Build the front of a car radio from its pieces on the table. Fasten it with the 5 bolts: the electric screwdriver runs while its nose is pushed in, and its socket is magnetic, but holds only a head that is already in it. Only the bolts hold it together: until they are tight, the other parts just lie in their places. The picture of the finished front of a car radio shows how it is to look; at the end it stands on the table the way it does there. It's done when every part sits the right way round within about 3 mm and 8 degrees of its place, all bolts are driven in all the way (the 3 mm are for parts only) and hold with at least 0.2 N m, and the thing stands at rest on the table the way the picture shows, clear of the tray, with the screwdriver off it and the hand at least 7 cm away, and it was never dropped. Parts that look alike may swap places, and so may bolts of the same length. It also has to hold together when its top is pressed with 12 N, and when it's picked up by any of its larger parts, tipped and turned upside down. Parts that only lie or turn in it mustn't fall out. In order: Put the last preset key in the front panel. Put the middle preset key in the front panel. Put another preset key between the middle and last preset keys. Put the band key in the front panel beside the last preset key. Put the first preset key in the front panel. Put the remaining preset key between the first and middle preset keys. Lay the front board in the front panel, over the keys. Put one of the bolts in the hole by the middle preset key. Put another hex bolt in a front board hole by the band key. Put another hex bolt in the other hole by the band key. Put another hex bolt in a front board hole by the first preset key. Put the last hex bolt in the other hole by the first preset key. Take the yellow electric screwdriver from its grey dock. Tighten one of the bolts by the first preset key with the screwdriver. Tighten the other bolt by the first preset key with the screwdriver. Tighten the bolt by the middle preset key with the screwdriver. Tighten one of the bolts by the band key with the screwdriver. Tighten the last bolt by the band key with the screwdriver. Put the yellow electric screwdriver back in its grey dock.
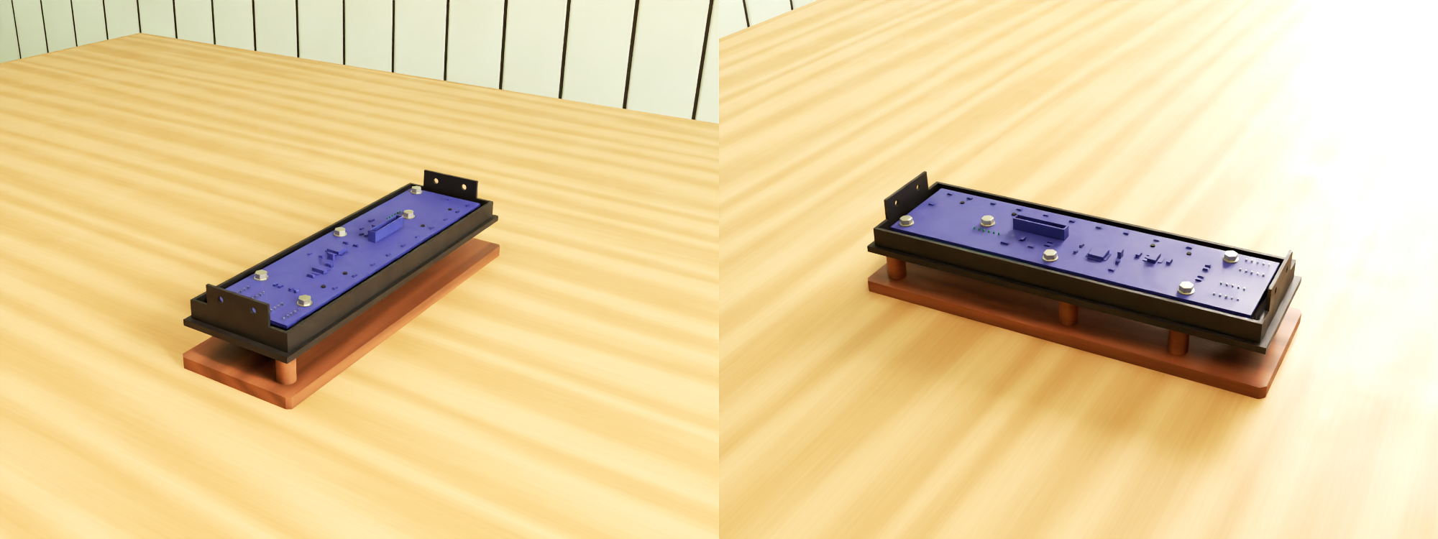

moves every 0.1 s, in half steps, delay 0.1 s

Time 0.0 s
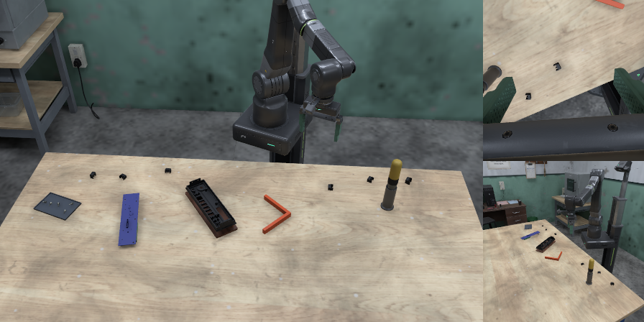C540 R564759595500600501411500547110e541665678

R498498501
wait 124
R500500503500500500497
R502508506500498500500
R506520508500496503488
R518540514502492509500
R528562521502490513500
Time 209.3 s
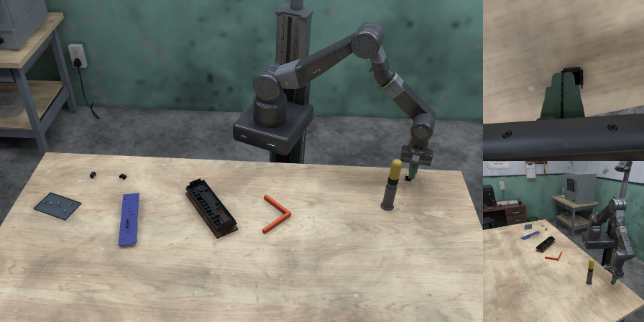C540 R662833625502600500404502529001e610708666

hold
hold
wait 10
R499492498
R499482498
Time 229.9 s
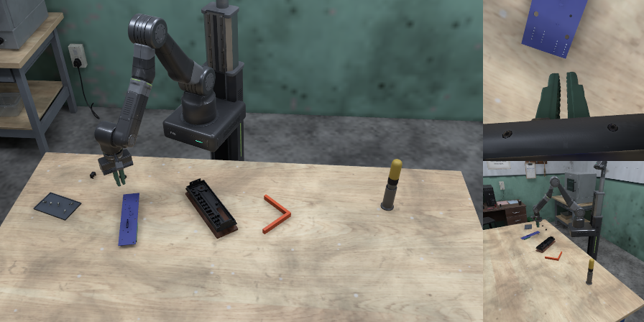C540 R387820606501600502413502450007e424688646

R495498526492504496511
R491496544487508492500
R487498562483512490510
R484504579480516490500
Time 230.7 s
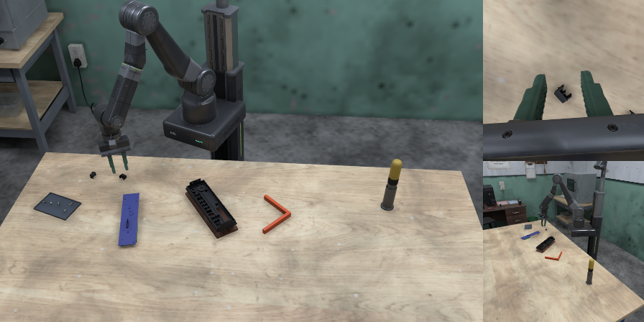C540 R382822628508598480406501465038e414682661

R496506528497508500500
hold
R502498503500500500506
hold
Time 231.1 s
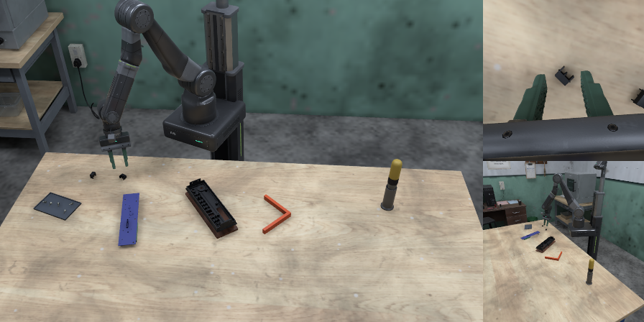C540 R380824635508597475404500472038e411682664

hold
R500500500
R500500500500500500497
hold
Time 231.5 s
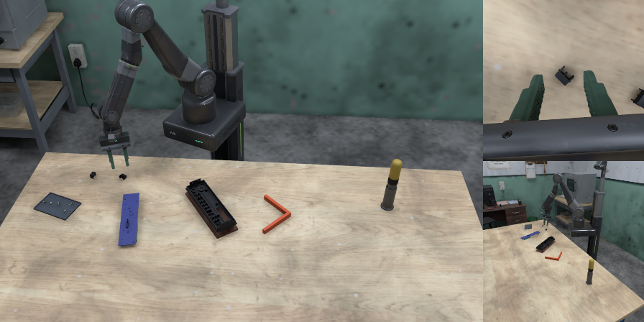C540 R380824635508597475404500472044e411682664

hold
hold
hold
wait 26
R500500500500498497500
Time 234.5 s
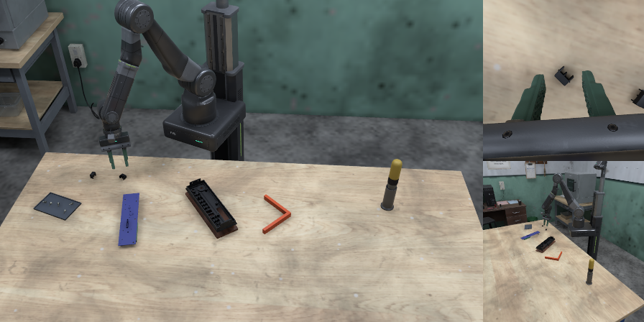C540 R380824635508597475404500472041e410682664

R500502500501498492500
R498504497501496484500
R495506496502494479500
R494510495502492473500
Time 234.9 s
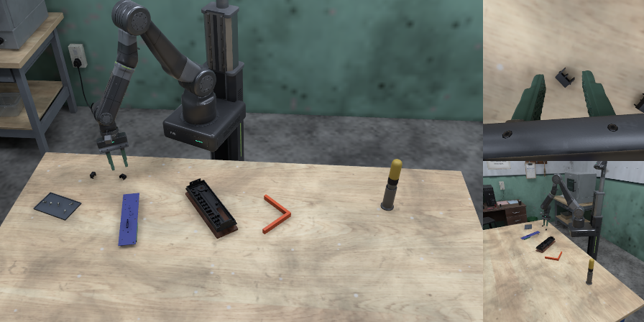C540 R379825634516596476405509469041e408683664

R494512495502492469500
R491512494500492470500
R492512496501492474500
R496508498500494483500
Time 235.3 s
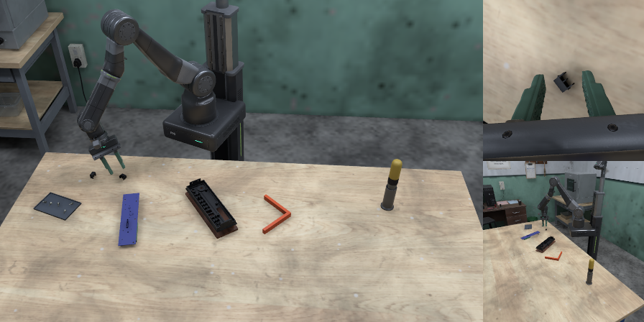C540 R377828633538590479411529464041e398691662

R500504500499496488500
hold
R502500499
hold
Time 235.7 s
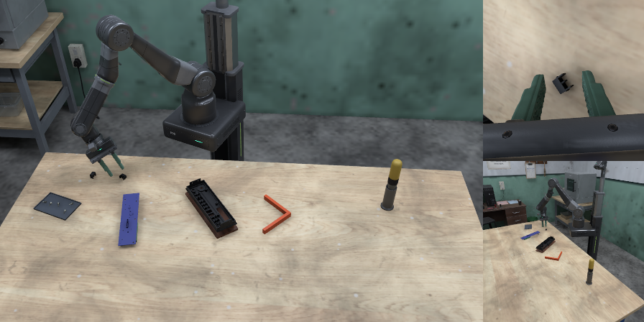C540 R377829632545587480415536461041e393696660

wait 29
R501498502500500500503
R501498502502500499500
R503498500506502498497
R500496497515506494500
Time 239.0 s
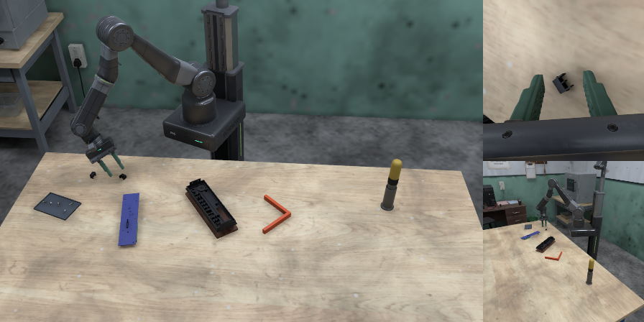C540 R377829632546587481415537462044e393696660

R499494496522510489491
R501494494526512488500
R502494496530512487500
R502496496534510489500
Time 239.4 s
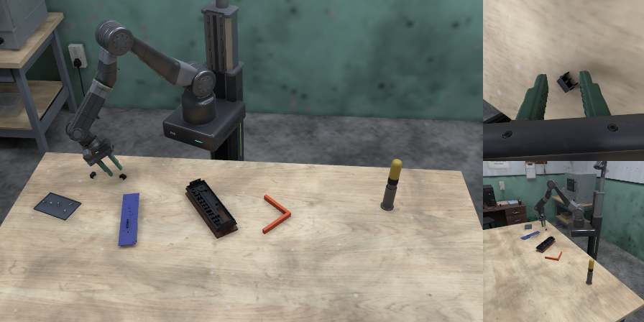C540 R377828631552585492416549476035e393698657

R501496494534510492495
R501496494535510494500
R502496496536510495497
R502496496536510498500
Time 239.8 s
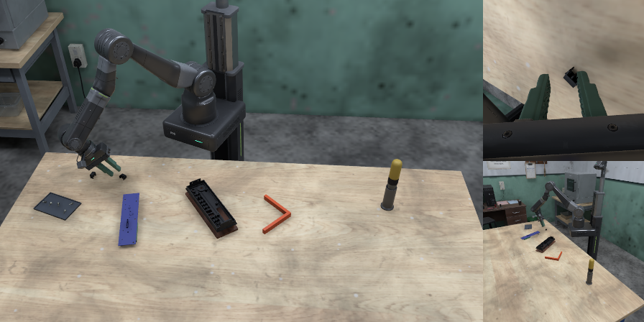C540 R376827630557581510418558497027e392703651

R501496494536510501500
R501496494536508501500
R502496496537508503495
R502496496536508505500
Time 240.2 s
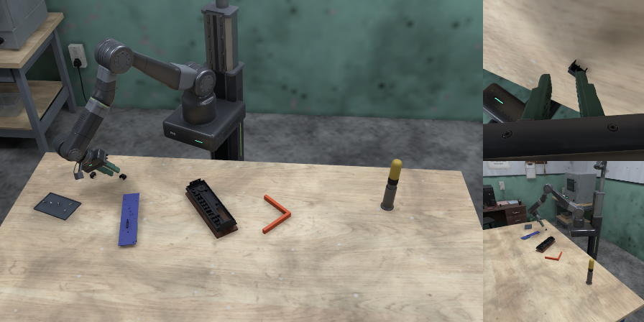C540 R376826629558576528419555518022e393709644

R502496496535508507500
R502498496536506508500
R500498497536506511495
R502498496536506511500
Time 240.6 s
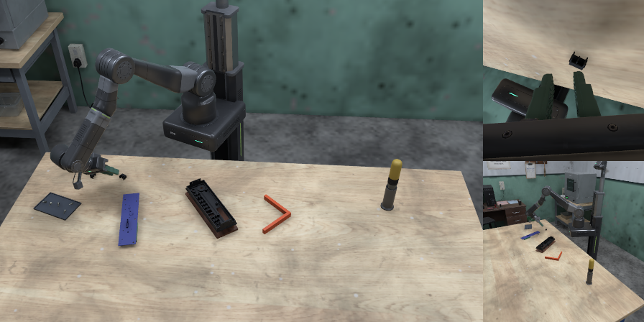C540 R376826628556569545417543537017e394715638

R500498497534506512497
R500500497532506513500
R500498497534506515500
R502498499534504515500
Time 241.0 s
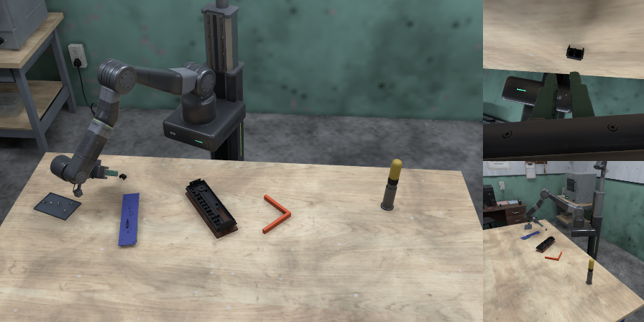C540 R376826627552561560416524549014e396721632

R503498498532504516497
R503504500525504514500
R504514505520502510500
R506522508512500506500
